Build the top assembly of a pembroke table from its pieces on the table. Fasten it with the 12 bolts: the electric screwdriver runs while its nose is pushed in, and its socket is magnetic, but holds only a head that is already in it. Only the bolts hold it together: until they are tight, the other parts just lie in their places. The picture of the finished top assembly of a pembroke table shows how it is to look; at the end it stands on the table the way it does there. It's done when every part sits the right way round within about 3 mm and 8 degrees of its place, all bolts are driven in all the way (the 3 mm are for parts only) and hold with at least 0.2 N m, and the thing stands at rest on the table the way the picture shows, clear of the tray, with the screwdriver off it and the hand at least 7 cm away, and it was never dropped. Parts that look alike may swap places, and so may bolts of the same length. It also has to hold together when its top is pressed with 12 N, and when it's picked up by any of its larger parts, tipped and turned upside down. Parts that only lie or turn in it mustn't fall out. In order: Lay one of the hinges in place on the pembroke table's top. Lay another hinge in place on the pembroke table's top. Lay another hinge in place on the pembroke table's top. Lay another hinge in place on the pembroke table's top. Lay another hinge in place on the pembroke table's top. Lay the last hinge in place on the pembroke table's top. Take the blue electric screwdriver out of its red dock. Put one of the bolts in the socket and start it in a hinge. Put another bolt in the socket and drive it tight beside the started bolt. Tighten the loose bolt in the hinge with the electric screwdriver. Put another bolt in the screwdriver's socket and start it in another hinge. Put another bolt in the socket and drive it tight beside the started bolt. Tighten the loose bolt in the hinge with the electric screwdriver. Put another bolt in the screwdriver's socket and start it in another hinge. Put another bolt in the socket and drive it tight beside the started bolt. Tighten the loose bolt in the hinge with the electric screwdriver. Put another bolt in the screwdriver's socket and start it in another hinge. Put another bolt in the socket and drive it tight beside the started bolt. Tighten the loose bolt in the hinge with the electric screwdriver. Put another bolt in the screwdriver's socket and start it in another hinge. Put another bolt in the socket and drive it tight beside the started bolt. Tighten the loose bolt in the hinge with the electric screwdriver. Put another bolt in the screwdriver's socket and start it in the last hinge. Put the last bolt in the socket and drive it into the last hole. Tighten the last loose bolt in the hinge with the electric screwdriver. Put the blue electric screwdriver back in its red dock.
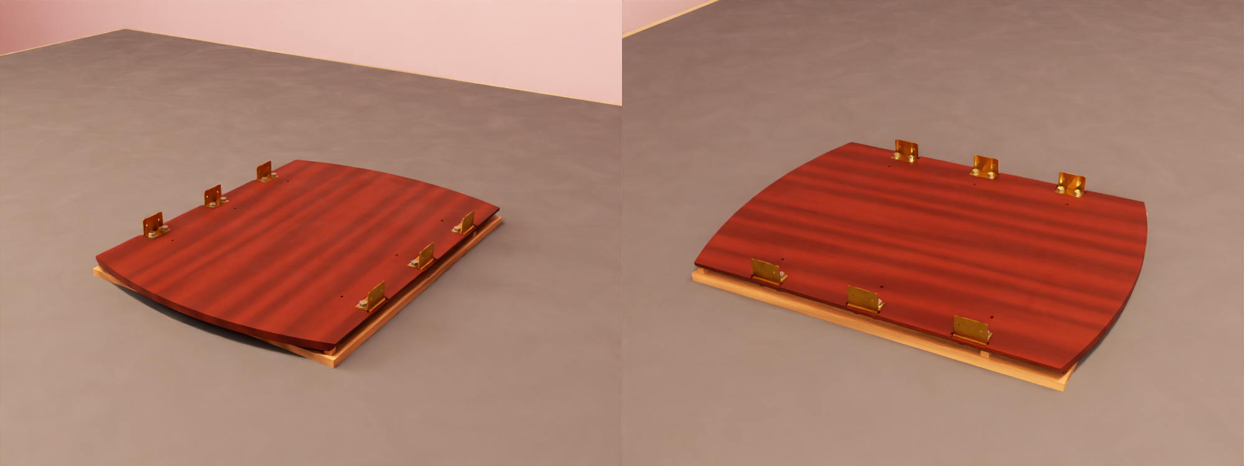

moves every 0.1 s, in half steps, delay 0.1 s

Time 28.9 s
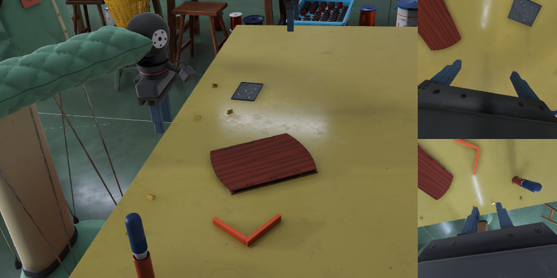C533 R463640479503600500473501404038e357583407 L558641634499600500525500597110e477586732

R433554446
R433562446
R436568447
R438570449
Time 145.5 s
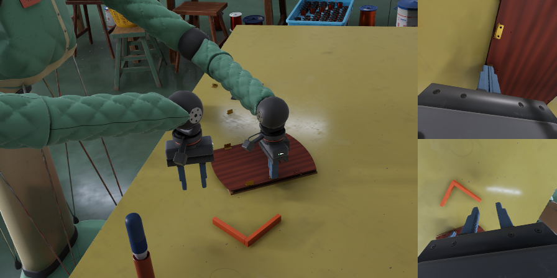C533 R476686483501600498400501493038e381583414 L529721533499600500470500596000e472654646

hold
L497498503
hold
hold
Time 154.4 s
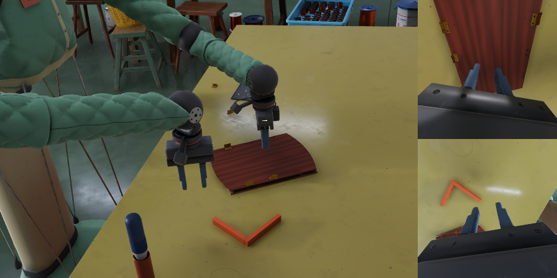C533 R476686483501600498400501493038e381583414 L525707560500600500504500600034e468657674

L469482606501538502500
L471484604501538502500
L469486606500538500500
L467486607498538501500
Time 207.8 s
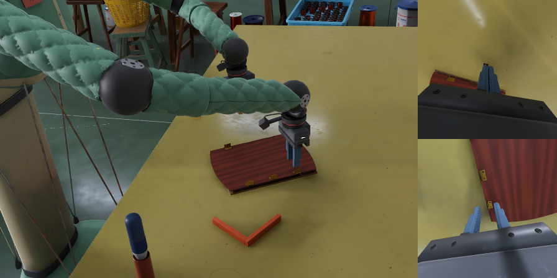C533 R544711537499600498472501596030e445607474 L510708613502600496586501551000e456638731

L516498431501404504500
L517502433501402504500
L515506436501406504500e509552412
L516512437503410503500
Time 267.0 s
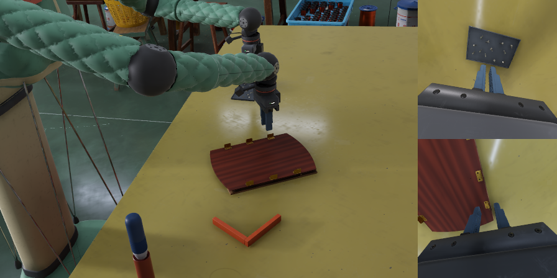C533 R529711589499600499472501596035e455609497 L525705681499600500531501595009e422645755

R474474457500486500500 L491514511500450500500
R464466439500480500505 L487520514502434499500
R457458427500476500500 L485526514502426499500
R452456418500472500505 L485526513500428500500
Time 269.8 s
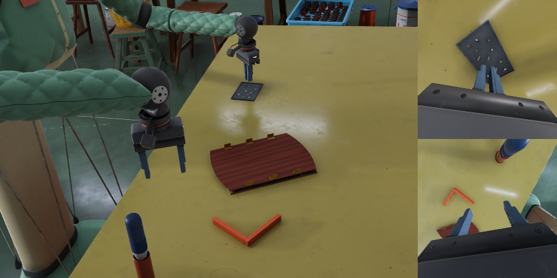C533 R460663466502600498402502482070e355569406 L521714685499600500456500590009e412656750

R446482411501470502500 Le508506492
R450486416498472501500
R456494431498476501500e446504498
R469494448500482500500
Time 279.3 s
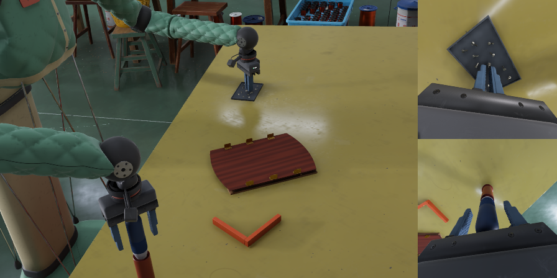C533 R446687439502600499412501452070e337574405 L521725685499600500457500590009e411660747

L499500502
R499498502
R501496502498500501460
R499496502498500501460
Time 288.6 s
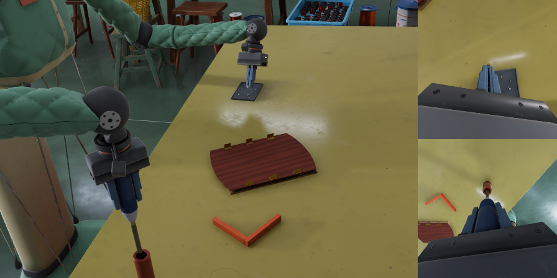C533 R446658439502600499412501452036e328570405 L520710660479585451419514558002e413672731

R506472513e520486499 L497478414458462549500e518536437
R509480531500496500500 L494492417459466555500e517536441
R520464549500494500500 L497488422462470556500
R526468572500492500500 L496498418464476558500
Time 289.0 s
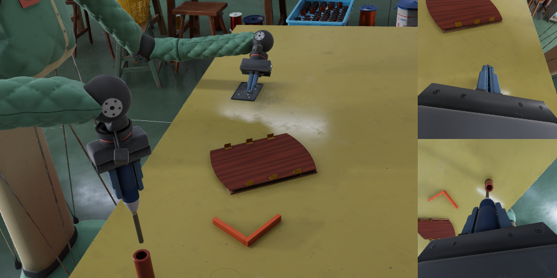C533 R447653443502600499414501450036e329568405 L520706641469555423406493532002e414681717

R534466586500490500500 L497496422469480552500
R538466599500488500500e593480505 L495496431474486542500
R538466601500488500500 L494496448480490533500
R538468601500488500500 L495492466488494518500
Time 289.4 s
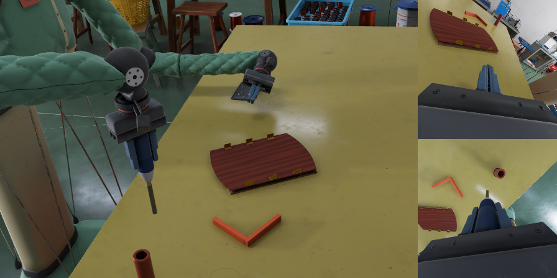C533 R455647461502600499418501443036e342566405 L520705625465525410410465525002e414689700

R538472601500488500500e602484517 L495492481496498507500
R537478602500488500500 L495494491e509502489
R538478601499488498500
R540478601499488498500 L499494502
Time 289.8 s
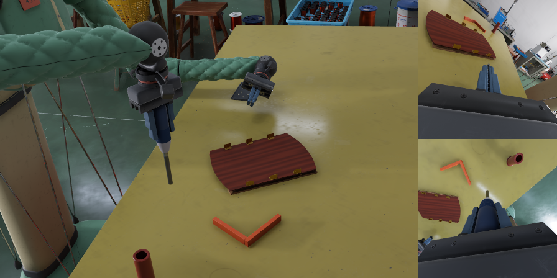C533 R464642482502600499423501436036e362561408 L519704621465520408412460525002e414692696

R541486603500488500500
R541484605502486499500
R539486603502486499500
R537488604500488500500e608494551
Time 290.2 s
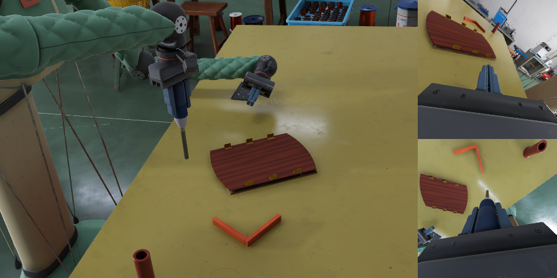C533 R473640504502600499430501429036e383558415 L519704621465520408411461525002e413691696

R537490604500488500500
R539492603500488500500e606496562
R538494601500488500500
R538498601501488498500
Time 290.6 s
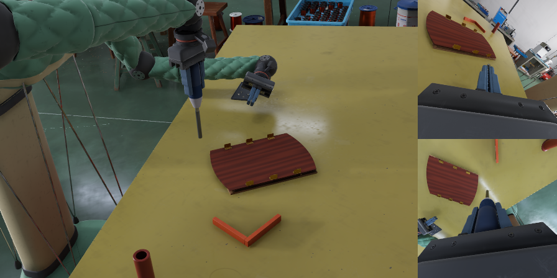C533 R482639526502600499436500423036e405557426 L519704621465520408411461525002e413691696

R536502600501488498500e593506572
R536504600502486499500 Le512502492
R536506600500486500500e586510580
R537510598500488500500
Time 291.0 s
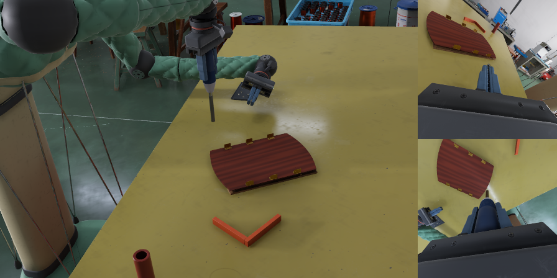C533 R490641548502600500444501417036e424557441 L519705621465520408411461525002e413690696

R540506601499488498500
R537514598501488498500e572518588
R537512596501488498500
R537514596500488500500
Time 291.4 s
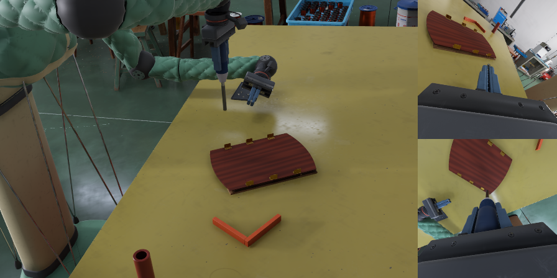C533 R500644570502600500452501412036e441559459 L519705621465520408411461525002e413690696

R537518598500488500500
R536520594501488498500
R536520592501488498500e549528594
R536524594500488500500
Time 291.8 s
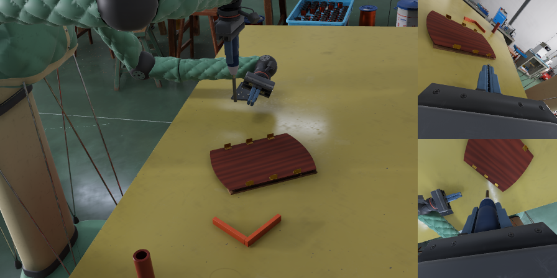C533 R508649591502600500460501408036e453563478 L519704621465520408411461525002e413691696

R538526591500488500500
R535528590501488498500
R534528584501490498500
R528528571501492498500
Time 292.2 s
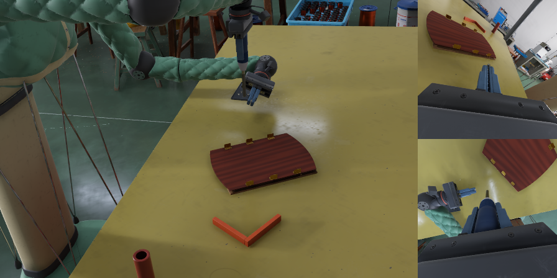C533 R517656611502600500468501405036e462569498 L519704621465520408411461525002e413690696

R521526552499492498500
R512520528
R506512513502498499500
R501504502
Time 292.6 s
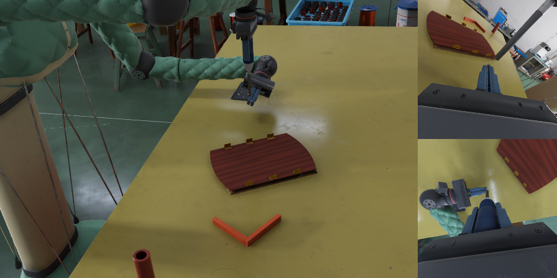C533 R521662622502600500472501404036e465574511 L519704621465520408411461525002e413690696

R498498499
hold
hold
hold
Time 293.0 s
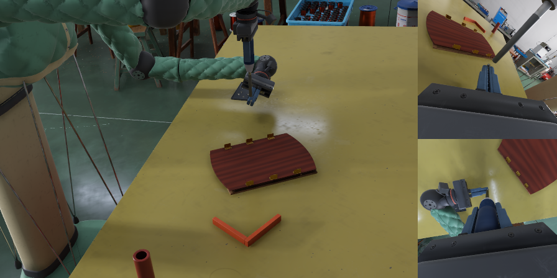C533 R521663622502600501473502404036e465575512 L519704621465520408411461525002e413690696

hold
hold
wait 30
L498494501
L497486503
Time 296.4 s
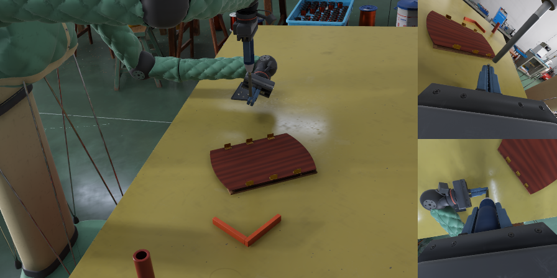C533 R521663622502600501473502404036e465575512 L519704621465520408411461525002e413690696

L497480505
L497480503
L496484501
L496488499
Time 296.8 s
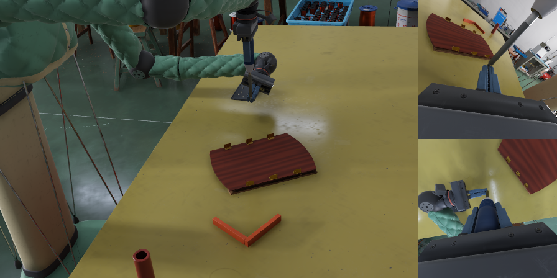C533 R521663622502600501473502404036e465575512 L519701622466520408411461525002e413690697

L494492500
L492494500
L494494502496500495500
L498496501492500479500
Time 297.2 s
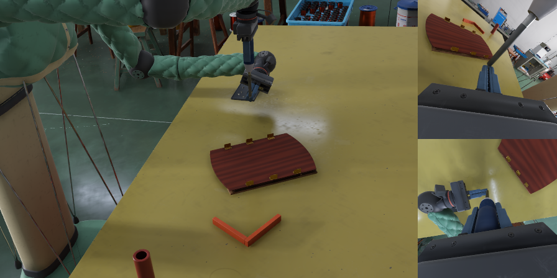C533 R521662622501600501473502404036e465575512 L518701622466520408411461524002e412690697

L501496498491500467500
R499498498497500497500 L501496498490502463500
R498496499497486497500 L503496497488502466500
R498496501499450496500 L503496497490500470500
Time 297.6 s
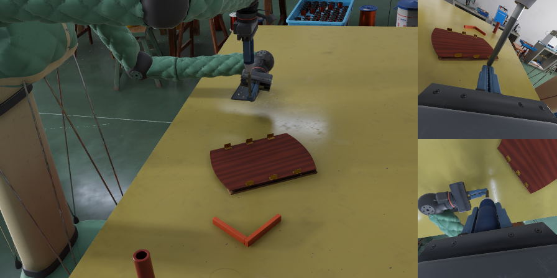C533 R521662622501600501474501404036e465575512 L519701622470521407405483527002e410691697

R500496500499418498500 L503496497493500475500
R498496501499402498500
R498496499501430498500 L499494498
R498496499502506499500e503506510
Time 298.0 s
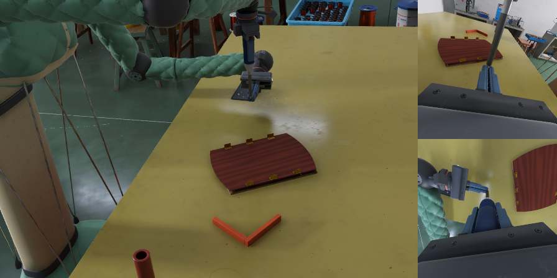C533 R521662623502600501531501405036e465575513 L520701622473522406404498527002e409692695

R498496499500574500500 Le514502492
R496496499500600500500
R498494499500604500500
R495502497500604500500
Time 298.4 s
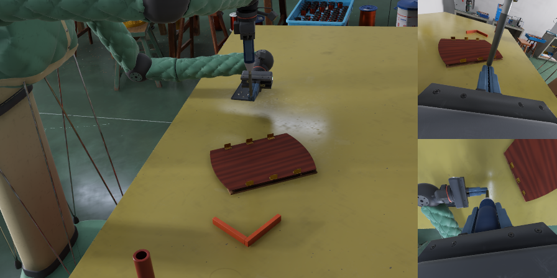C533 R522662623502600501482501402036e466573513 L520700622473522406404498527001e410692695

R498496499500602500500
R498496499500598500500
R498496499500576500500
R498494499500518500500
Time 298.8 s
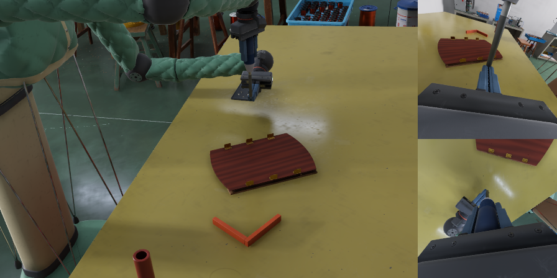C533 R521663622502600499421501439036e466574513 L520700622473522406404498527002e409692695

R498494499502478499500
R497494497502478499500
hold
R496494499500498500500
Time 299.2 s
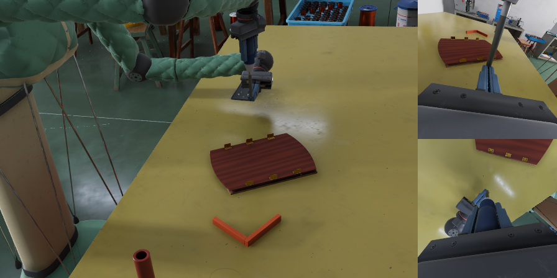C533 R521663622502600500424501435036e465574513 L520700622473521406404498527002e409692695

hold
hold
R498494499
hold
hold
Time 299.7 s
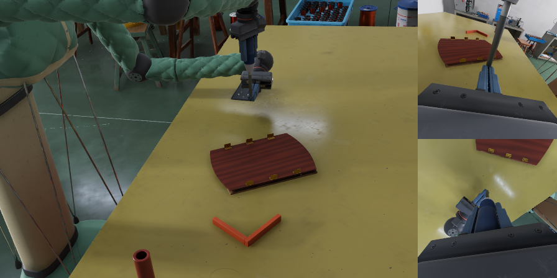C533 R521663622502600499425501434036e465574513 L520700622473521406404498527002e409692695

hold
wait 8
L498498499500500500514
L498498499500500500508
hold
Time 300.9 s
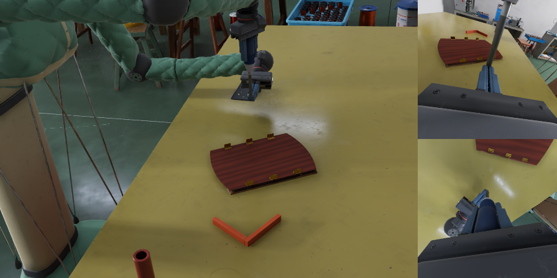C533 R521663622502600499425501434036e465574513 L520700622473521406404497527002e409692695

hold
hold
hold
R498494494 L499498502499500498500
R498494486 L498498509501500496500
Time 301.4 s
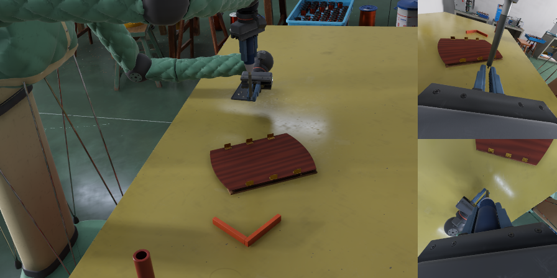C533 R521663622502600499425501434036e465574513 L520701622473521406404498527009e409692695

R502494470 L499496519503502487500
R509496452 L500496529504508476500
R519502433502500499500 L499496540505514459500
R526510416 L496496547509520443500
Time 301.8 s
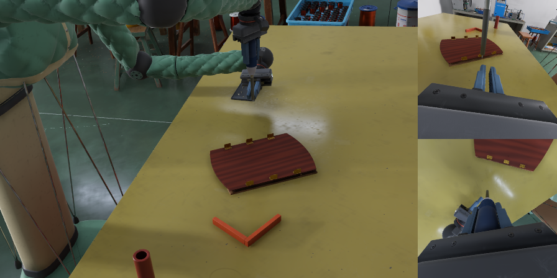C533 R523663614502600500425501434036e464574508 L520701627472526408405510531009e410691698

R530520407502500501500 L494494552510526431500
R531528408502500501500 L492494552511532426500
R528538415 L490496555514538422500
R523542432502500499500 L492496554515540425500
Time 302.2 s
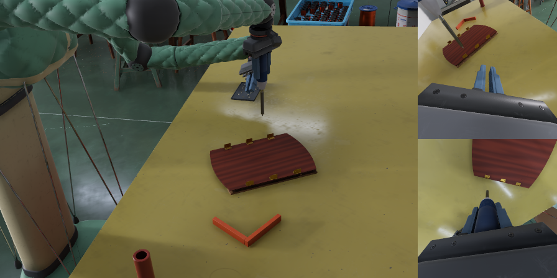C533 R530669595501600501425502434036e461577495 L519701638473547416430550550009e410687709

R517542448 L493498558513546428500
R509538466 L493502556514550432500
R503532482 L493504556517556433500
R498518494 L492504554516558437500
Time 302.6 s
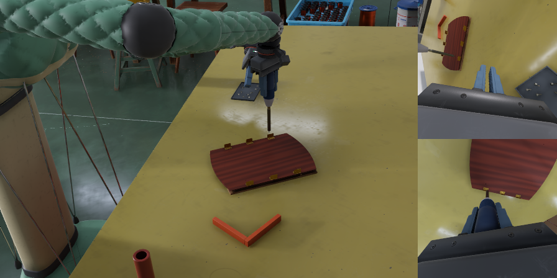C533 R534679586501600502425502434036e458583490 L517702651478569431485567572009e409680723

R496508501 L493504556517562441500
L493506558520564447500
L493508558522568450500
L493512556521570455500
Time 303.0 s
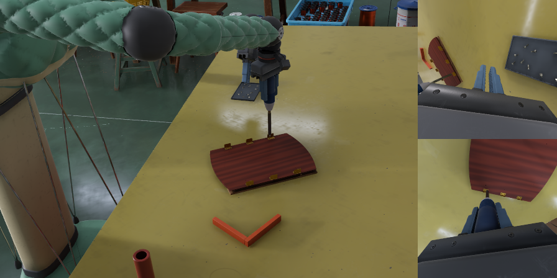C533 R534681586501600502425502434036e458585490 L517705664483586451546551573009e409670737

L493512556522572459500e510452545
L491512558525574462500
L491514558526578466500
L493516558527578472500
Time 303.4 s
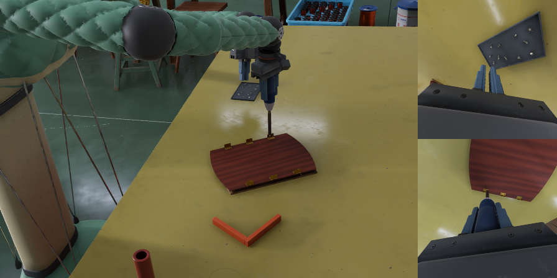C533 R534681586501600502425502434036e458585490 L516709677490596474589520540009e409658749

R498496499 L494516554527574478500
L494514547524564483500
L496510537519552486500
L496506524512536492500
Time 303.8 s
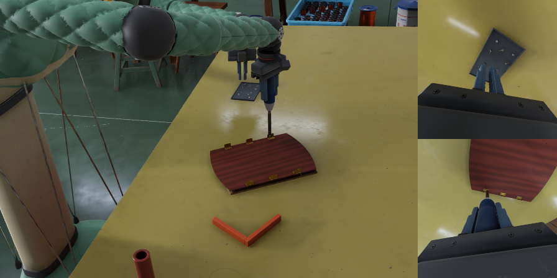C533 R534681586501600502425502434036e458585490 L516713688497600496600502492009e411645759

L495502514507520496500
L497498505504508499500
hold
hold
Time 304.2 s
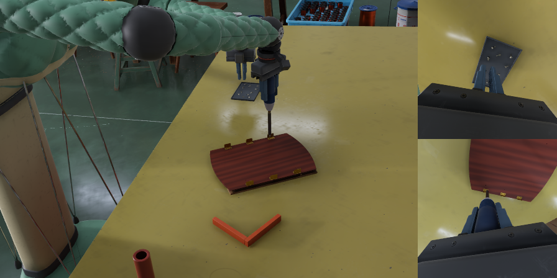C533 R534681586501600502425502434036e458585490 L516714691500600501598501479009e412641762

hold
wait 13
R496498499
R496504499
R496506499
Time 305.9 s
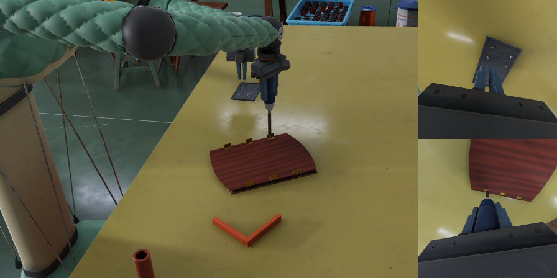C533 R534682586501600502425502434036e458585490 L516714691499600501598501479009e412641762

R498502499
R498498499
R498498499
hold
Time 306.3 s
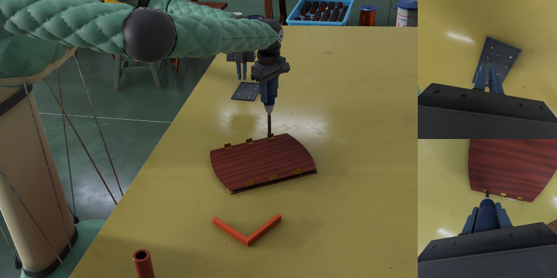C533 R533683586501600502425502434036e458586491 L516714691499600501598501479009e412641762

R498496499
R498498499
hold
R498494499 L498496499
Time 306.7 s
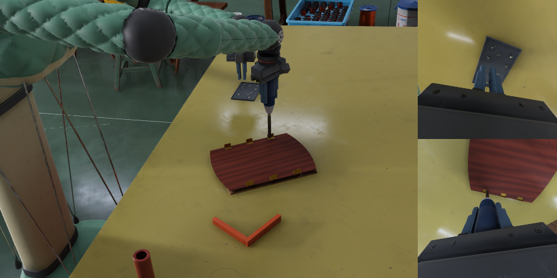C533 R533684586501600502425502434036e458587491 L516714691499600501598501479009e412641762

hold
hold
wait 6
R496496501
R495496504
